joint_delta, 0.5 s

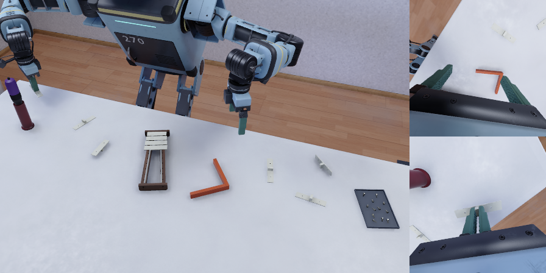R joints 107 84 -86 128 -97 83 -103, 373 -390 74, 0 0 -100, -54 -84 0, 7. L joints 83 79 -38 107 88 -106 -36, 430 480 182, 0 0 -100, 87 50 -1, 110. Torso joints 363. Base. Camera 1374 697 965, -71 -24 -67, -33 94 0

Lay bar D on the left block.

R567328475494519545525493 L494498508500498498500500
